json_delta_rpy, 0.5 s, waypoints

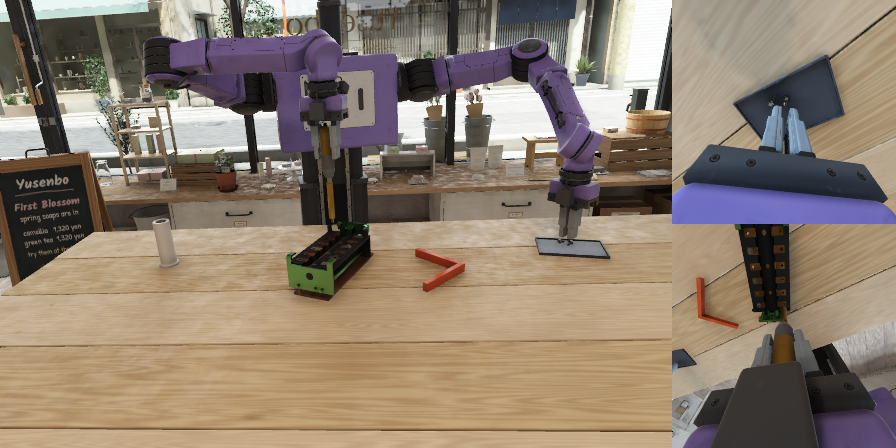R 393 -70 264, 0 1 -100, -45 -89 -1, 30. L 471 483 41, 0 0 -100, 88 47 0, 10. Base. Camera 1412 -186 475, -93 12 -35, 14 99 -6

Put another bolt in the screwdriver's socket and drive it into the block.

{"right": {"position": {"x": 0.0, "y": 0.0, "z": -12.0}, "grip": 0.00}, "left": {"position": {"x": 0.0, "y": 0.2, "z": -0.9}, "rotation": {"roll": -0.1, "pitch": -0.1, "yaw": -0.2}}, "base": {"forward": 0.1, "left": 0.0, "turn_left": 0.0}}
